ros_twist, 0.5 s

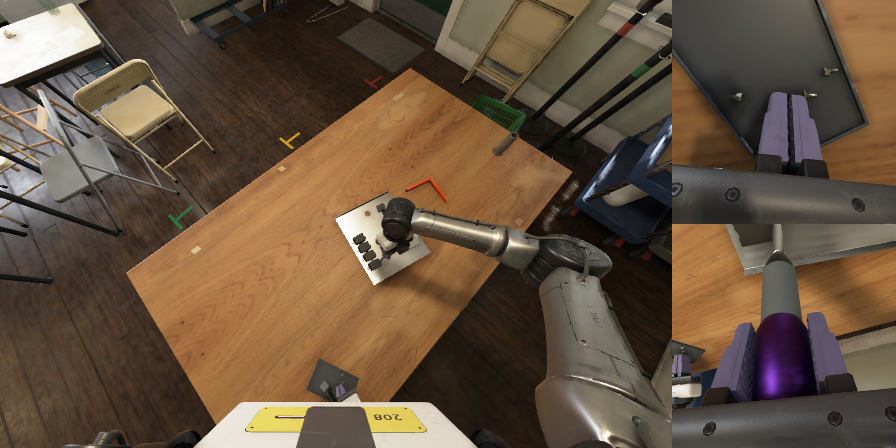R 396 -175 201, -23 -11 -97, 48 -88 -1, 36. L -28 -19 20, 28 15 -95, 48 -88 0, 2. Base. Head 0 69. Camera 216 0 883, 36 0 -93, 0 -100 0

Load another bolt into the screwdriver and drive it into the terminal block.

right_twist: {linear: {x: 0.001, y: -0.001, z: -0.003}, angular: {x: 0.00, y: 0.00, z: 0.00}}
right_gripper: {position: 0.000}
left_twist: {linear: {x: 0.000, y: 0.000, z: 0.000}, angular: {x: 0.00, y: 0.00, z: 0.00}}
left_gripper: {position: 0.000}
cmd_vel: {linear: {x: 0.000, y: 0.000}, angular: {z: 0.000}}
head: {pan: 0.00, tilt: 0.00}
